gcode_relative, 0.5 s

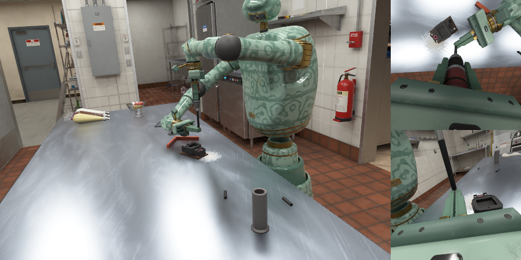R 434 -7 96, -48 88 0, 88 48 -1, 2. L 432 1 255, 0 -1 -100, -28 -96 1, 34. Base. Camera 785 1241 480, -25 -93 -28, -96 28 -8

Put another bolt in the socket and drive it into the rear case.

T1 G91 G1 X0.7 Y-0.5 Z-0.5 A-0.2 B-0.1 C0.0 S15.7
T2 G91 G1 X0.0 Y0.0 Z0.0 A0.0 B0.0 C0.0 S23.6
